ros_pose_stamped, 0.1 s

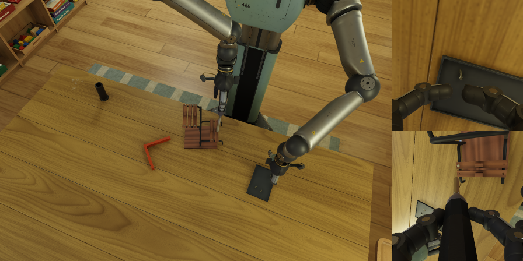R 424 -33 246, 35 10 -93, -88 -32 -36, 22, tips 0 -21 144, 23 77 145, 0 18 145, -23 78 145. L 536 259 36, -7 -1 -100, 99 15 -8, 9, tips 0 14 129, 23 -103 129, 0 -13 131, -23 -96 135. Base. Camera 1106 123 1143, -50 -20 -85, -37 93 0
right_pose: {position: {x: 0.4236, y: -0.0328, z: 0.2458}, orientation: {x: -0.805, y: 0.564, z: -0.114, w: 0.144}}
right_gripper: {position: 0.0216}
right_thumb: {thumb_x: 0.0000, thumb_y: -0.0212, thumb_z: 0.1442}
right_index: {index_x: 0.0230, index_y: 0.0772, index_z: 0.1452}
right_middle: {middle_x: 0.0000, middle_y: 0.0180, middle_z: 0.1454}
right_ring: {ring_x: -0.0230, ring_y: 0.0775, ring_z: 0.1450}
left_pose: {position: {x: 0.5362, y: 0.2588, z: 0.0360}, orientation: {x: -0.650, y: -0.759, z: 0.029, w: 0.024}}
left_gripper: {position: 0.0085}
left_thumb: {thumb_x: 0.0000, thumb_y: 0.0136, thumb_z: 0.1285}
left_index: {index_x: 0.0230, index_y: -0.1026, index_z: 0.1293}
left_middle: {middle_x: 0.0000, middle_y: -0.0126, middle_z: 0.1306}
left_ring: {ring_x: -0.0230, ring_y: -0.0957, ring_z: 0.1351}
base: {forward: 0.0000, left: 0.0000, turn_left: 0.000}

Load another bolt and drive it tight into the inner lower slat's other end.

right_pose: {position: {x: 0.4144, y: -0.0111, z: 0.2887}, orientation: {x: -0.798, y: 0.589, z: -0.070, w: 0.109}}
right_gripper: {position: 0.0061}
right_thumb: {thumb_x: 0.0000, thumb_y: -0.0004, thumb_z: 0.1353}
right_middle: {middle_x: 0.0000, middle_y: -0.0113, middle_z: 0.1311}
right_ring: {ring_x: -0.0230, ring_y: 0.0781, ring_z: 0.1453}
left_pose: {position: {x: 0.5364, y: 0.2589, z: 0.0360}, orientation: {x: -0.651, y: -0.759, z: 0.029, w: 0.024}}
left_gripper: {position: 0.0086}
left_thumb: {thumb_x: 0.0000, thumb_y: 0.0141, thumb_z: 0.1285}
left_index: {index_x: 0.0230, index_y: -0.1020, index_z: 0.1299}
left_middle: {middle_x: 0.0000, middle_y: -0.0127, middle_z: 0.1306}
left_ring: {ring_x: -0.0230, ring_y: -0.0996, ring_z: 0.1315}
base: {forward: 0.0001, left: 0.0000, turn_left: 0.000}
